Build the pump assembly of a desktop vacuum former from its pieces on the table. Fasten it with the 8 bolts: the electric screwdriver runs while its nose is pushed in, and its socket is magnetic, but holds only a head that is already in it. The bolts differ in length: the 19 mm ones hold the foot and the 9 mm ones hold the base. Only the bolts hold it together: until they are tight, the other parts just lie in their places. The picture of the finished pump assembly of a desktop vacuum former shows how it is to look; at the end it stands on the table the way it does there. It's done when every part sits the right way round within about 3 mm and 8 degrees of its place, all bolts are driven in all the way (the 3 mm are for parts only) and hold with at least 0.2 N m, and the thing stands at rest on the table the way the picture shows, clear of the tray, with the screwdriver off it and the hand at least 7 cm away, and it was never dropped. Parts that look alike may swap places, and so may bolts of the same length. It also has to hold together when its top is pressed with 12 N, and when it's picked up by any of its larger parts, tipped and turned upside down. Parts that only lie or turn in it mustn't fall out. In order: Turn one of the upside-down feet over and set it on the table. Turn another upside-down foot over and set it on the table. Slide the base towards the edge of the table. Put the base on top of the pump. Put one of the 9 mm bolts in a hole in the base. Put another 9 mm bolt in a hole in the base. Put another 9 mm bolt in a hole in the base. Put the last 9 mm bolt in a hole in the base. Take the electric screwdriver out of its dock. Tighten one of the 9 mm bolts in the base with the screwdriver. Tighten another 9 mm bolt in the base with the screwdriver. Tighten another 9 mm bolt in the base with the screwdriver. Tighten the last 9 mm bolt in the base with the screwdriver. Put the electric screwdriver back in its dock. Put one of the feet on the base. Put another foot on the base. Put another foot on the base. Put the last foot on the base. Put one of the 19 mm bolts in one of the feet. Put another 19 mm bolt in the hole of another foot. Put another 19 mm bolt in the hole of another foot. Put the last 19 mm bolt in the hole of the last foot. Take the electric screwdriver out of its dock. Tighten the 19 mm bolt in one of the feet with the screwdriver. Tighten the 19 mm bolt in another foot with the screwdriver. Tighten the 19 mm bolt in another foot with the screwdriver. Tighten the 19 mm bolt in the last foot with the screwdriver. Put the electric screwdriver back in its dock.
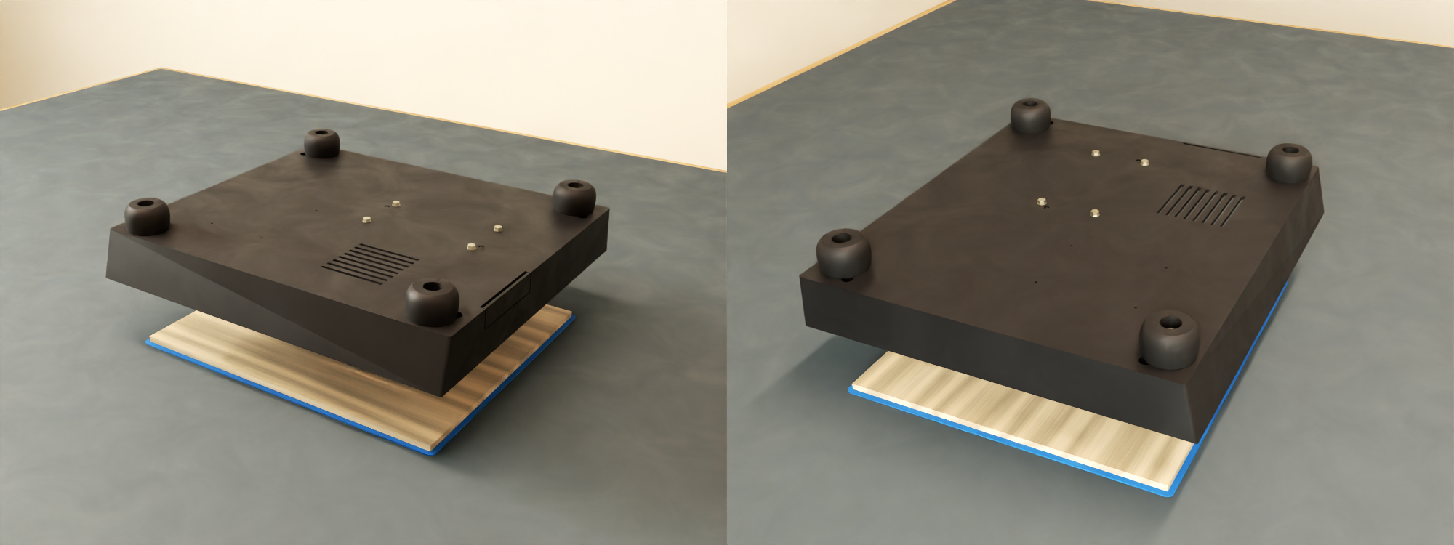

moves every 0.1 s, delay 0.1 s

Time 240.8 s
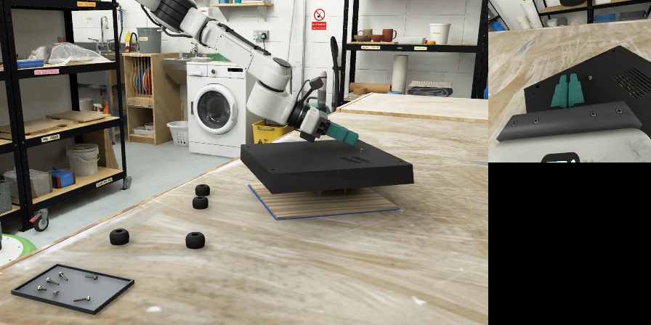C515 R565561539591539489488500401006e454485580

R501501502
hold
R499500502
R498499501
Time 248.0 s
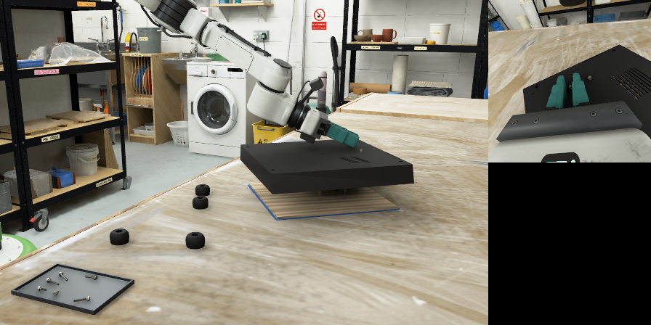C515 R565561539591539488488500401016e453486580

hold
hold
hold
hold
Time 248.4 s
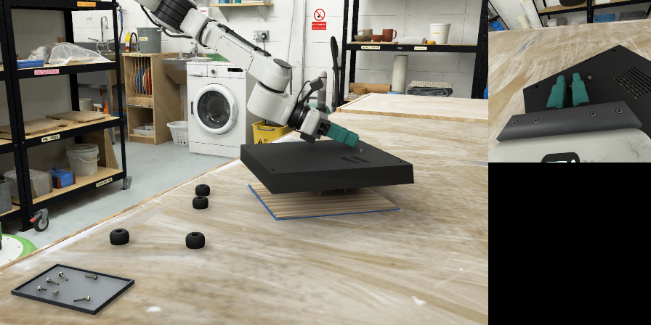C515 R565561539591539488488500401016e453486580

hold
hold
hold
hold
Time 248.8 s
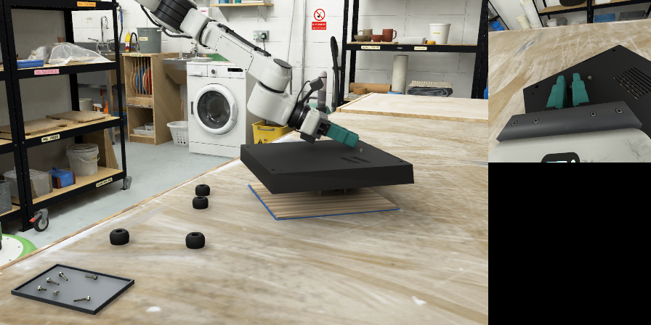C515 R565561539591539488488500401016e453486580

hold
hold
hold
hold
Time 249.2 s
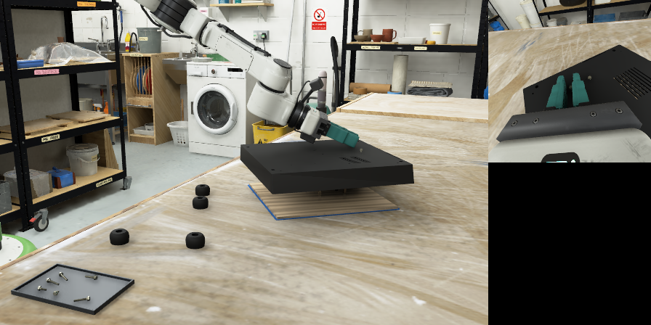C515 R565561539591539488488500401016e453486580

hold
hold
hold
hold
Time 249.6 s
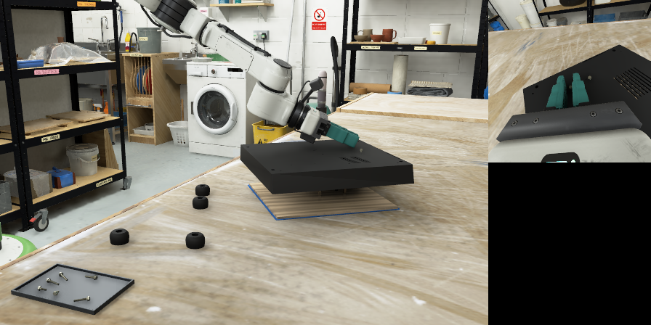C515 R565561539591539488488500401016e453486580

hold
hold
hold
hold
